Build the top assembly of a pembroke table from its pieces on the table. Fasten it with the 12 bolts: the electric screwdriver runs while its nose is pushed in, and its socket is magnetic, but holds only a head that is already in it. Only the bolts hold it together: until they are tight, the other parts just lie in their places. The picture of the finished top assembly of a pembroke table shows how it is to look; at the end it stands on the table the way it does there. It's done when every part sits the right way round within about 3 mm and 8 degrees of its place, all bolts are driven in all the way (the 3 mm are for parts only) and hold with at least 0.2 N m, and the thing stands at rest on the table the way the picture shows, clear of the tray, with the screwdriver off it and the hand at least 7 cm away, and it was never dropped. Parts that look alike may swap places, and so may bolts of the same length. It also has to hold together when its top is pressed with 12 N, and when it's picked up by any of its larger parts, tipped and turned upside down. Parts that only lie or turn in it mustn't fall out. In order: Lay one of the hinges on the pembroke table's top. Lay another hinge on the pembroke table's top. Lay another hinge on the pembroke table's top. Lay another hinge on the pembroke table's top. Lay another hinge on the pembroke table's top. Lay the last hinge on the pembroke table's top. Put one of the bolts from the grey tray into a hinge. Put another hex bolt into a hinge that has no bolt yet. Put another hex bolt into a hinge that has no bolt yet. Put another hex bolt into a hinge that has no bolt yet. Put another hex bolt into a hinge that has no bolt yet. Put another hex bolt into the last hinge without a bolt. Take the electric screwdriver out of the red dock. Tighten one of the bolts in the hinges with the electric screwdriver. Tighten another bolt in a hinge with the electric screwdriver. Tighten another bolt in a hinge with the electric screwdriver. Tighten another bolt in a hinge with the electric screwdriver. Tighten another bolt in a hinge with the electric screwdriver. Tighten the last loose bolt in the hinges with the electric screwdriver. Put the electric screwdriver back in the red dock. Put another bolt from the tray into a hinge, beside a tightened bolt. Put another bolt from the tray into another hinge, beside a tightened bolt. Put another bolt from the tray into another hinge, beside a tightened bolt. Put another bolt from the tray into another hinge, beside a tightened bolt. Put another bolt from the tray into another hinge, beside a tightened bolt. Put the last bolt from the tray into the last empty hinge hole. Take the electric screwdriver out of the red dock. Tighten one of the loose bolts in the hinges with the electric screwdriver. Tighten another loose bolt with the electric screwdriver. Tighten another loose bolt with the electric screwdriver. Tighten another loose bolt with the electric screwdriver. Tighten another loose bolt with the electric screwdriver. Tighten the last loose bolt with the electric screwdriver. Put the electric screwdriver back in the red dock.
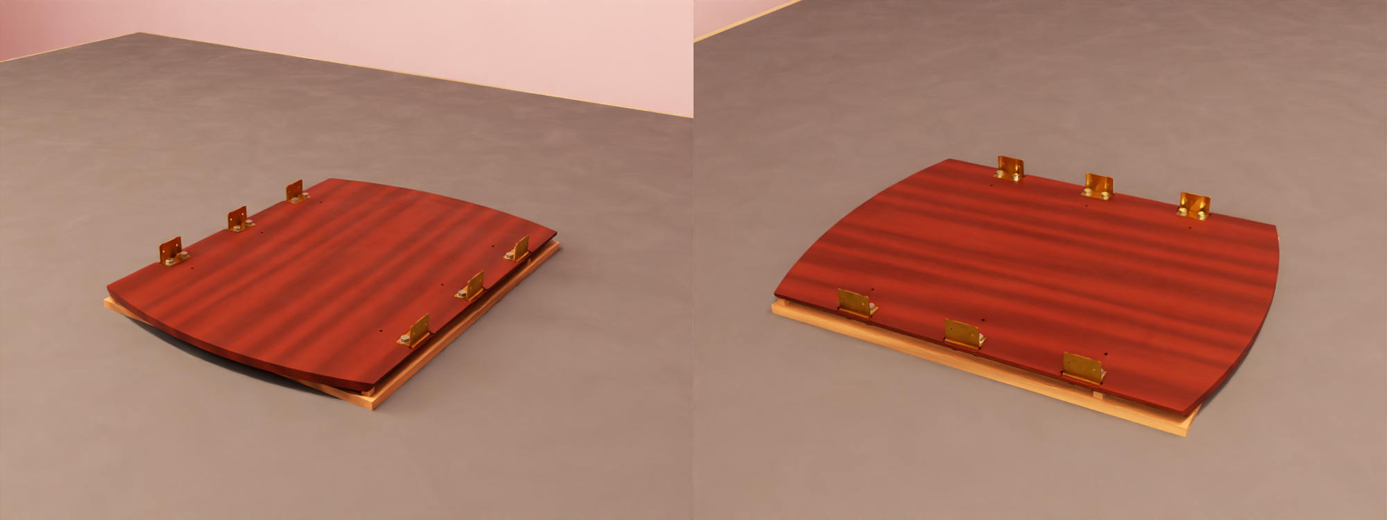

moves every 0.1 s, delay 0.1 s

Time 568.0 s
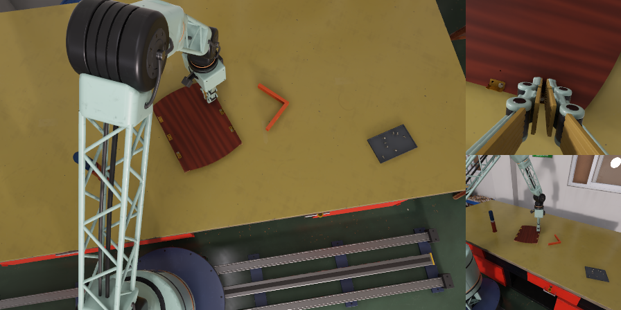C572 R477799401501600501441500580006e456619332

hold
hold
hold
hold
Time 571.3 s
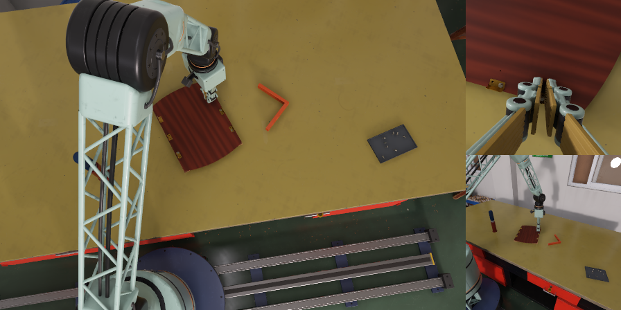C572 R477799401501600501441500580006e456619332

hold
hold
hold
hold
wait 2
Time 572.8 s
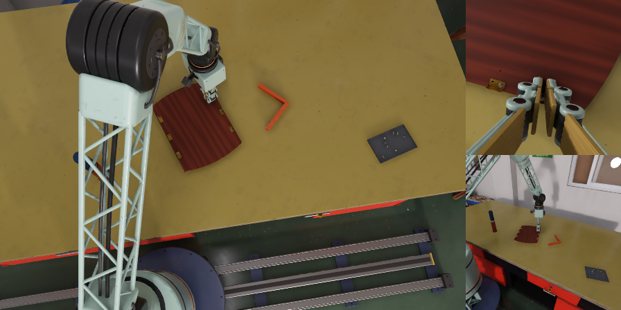C572 R477799401501600501441500580006e456619332

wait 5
R501502499
hold
hold
hold
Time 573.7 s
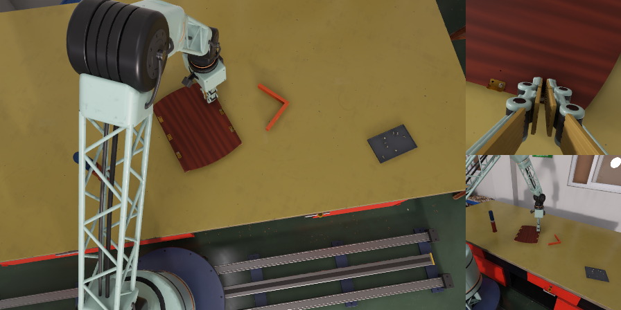C572 R477799401501600501440500580006e457619332

hold
hold
hold
hold
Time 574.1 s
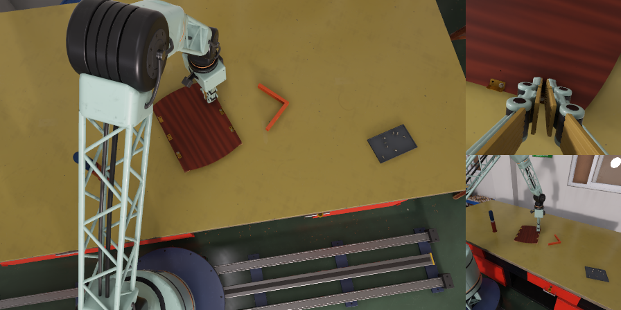C572 R477799401501600501440500580006e457619332

hold
hold
hold
hold
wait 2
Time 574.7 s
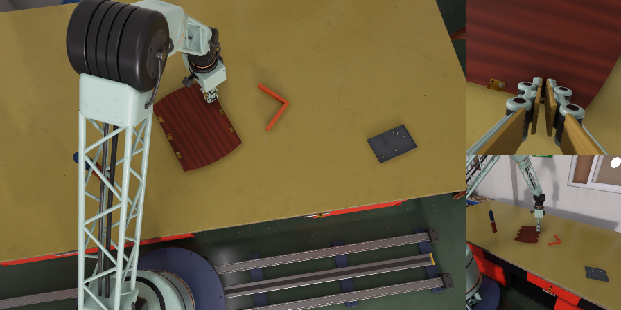C572 R477799401501600501440500580006e457619332

hold
hold
hold
hold
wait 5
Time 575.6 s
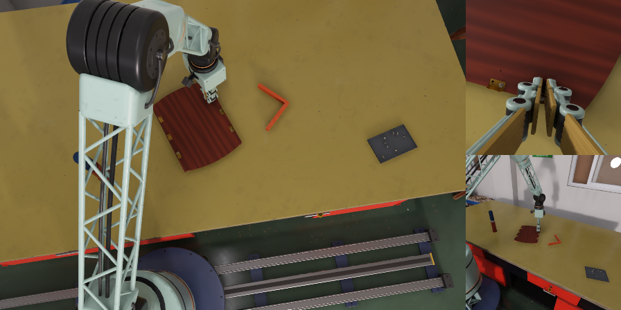C572 R477799401501600501440500580006e457619332

hold
hold
hold
hold
hold
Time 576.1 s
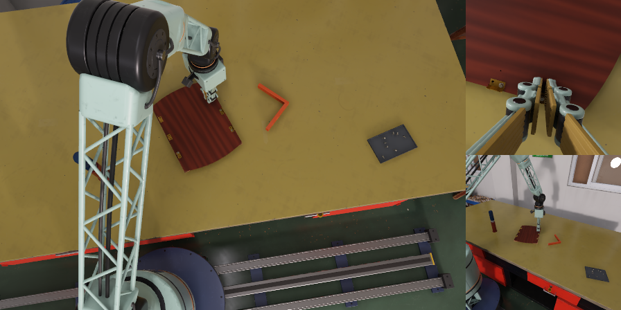C572 R477799401501600501440500580006e457619332

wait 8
R500502500
hold
hold
hold
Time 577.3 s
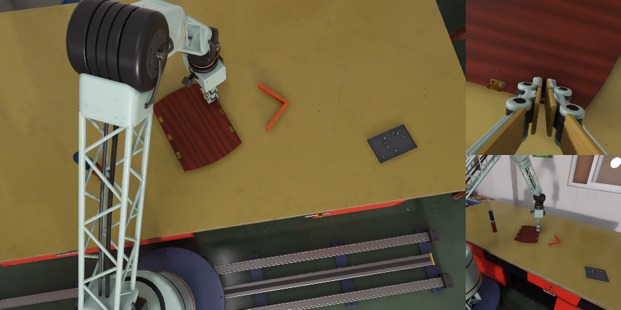C572 R477799401501600501441500580006e457619332

hold
hold
hold
hold
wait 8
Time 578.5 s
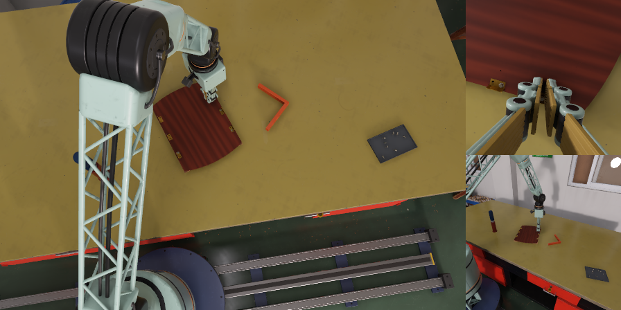C572 R477799401501600501441500580006e457619332

hold
hold
hold
hold
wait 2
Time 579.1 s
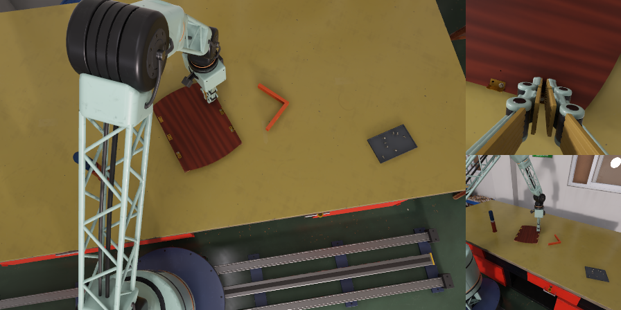C572 R477799401501600501441500580006e457619332

hold
hold
hold
hold
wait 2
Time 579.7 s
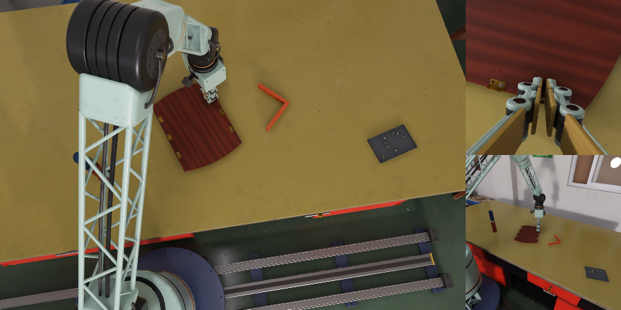C572 R477799401501600501441500580006e457619332

hold
hold
hold
hold
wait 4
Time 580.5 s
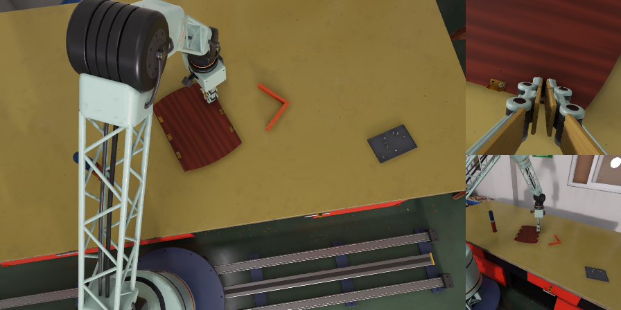C572 R477799401501600501441500580006e457619332

hold
hold
hold
hold
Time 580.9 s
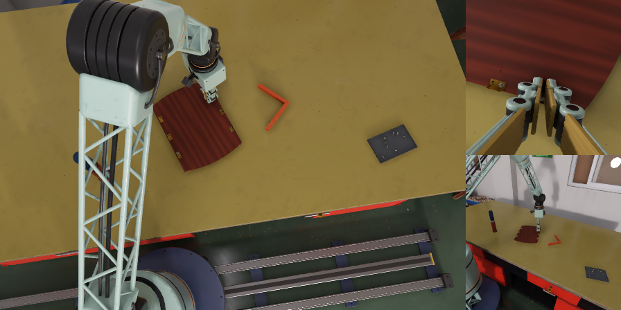C572 R477799401501600501441500580006e457619332

hold
hold
hold
hold
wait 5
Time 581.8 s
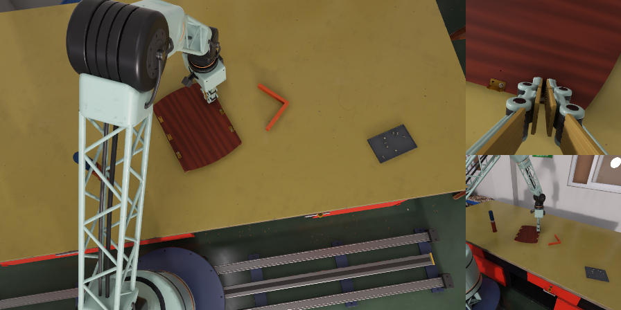C572 R477799401501600501441500580006e457619332

hold
hold
hold
hold
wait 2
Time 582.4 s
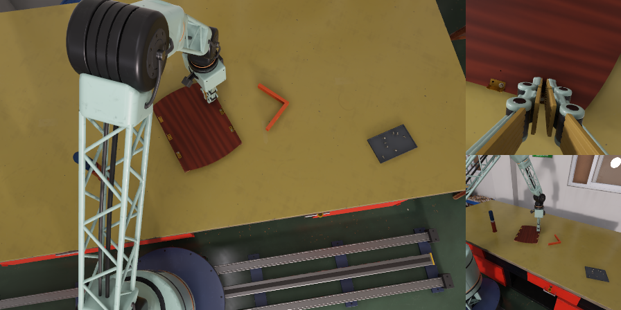C572 R477799401501600501441500580006e457619332

hold
hold
hold
hold
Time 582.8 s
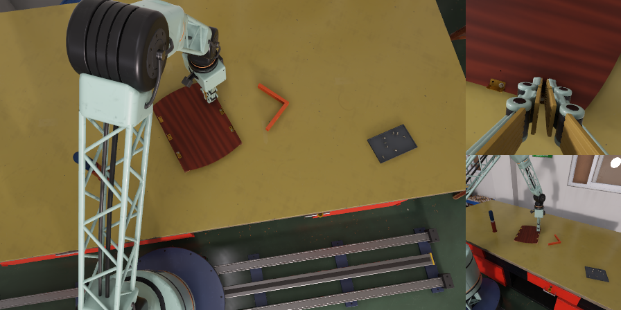C572 R477799401501600501441500580006e457619332

hold
hold
hold
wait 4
R500502500500501500500
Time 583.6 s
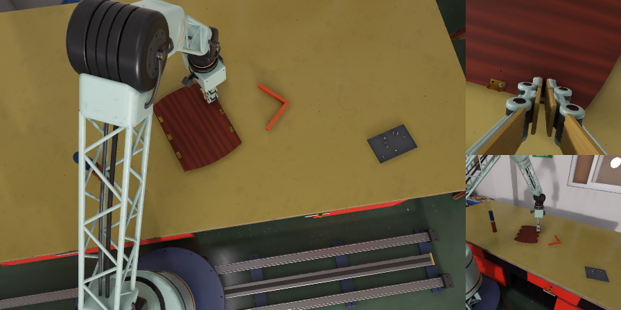C572 R477799401501600501441500580006e457619332

R500501500500503500500
hold
R500502500
hold
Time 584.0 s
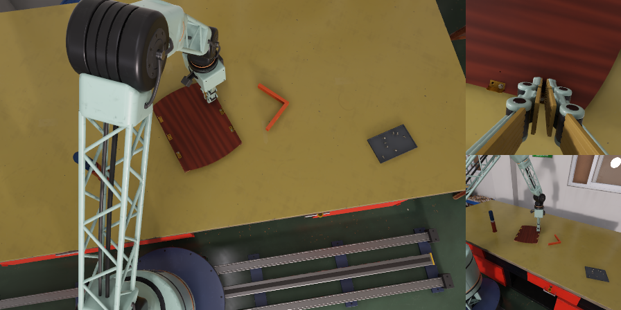C572 R477799401501600501443500582006e456619332

hold
hold
hold
hold
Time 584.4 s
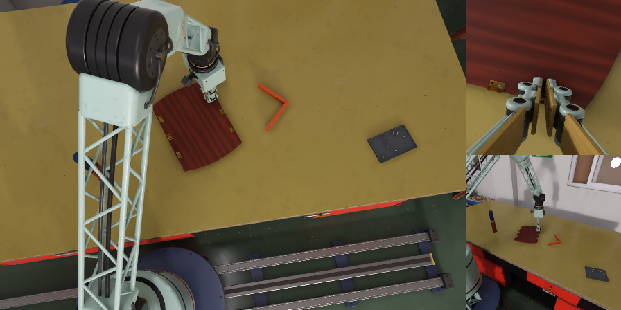C572 R477799401501600501443500582006e456619332

hold
hold
hold
hold
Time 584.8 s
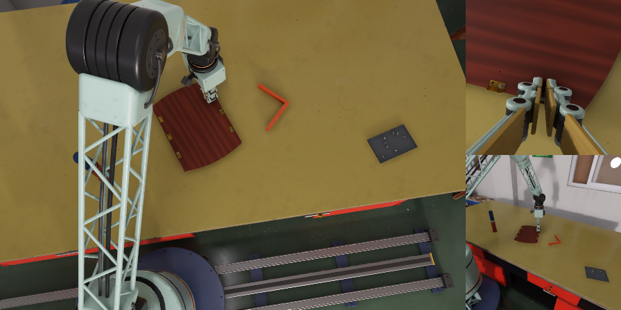C572 R477799401501600501443500582006e456619332

hold
hold
hold
hold
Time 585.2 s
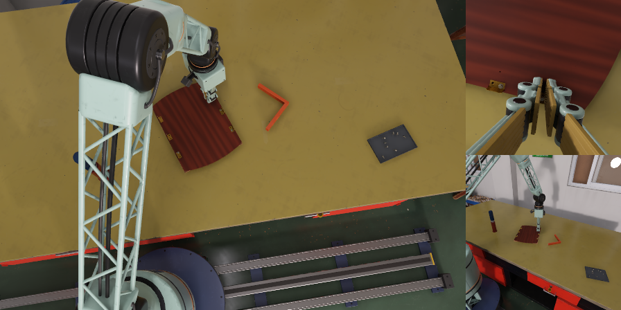C572 R477799401501600501443500582006e456619332

hold
hold
hold
hold
hold
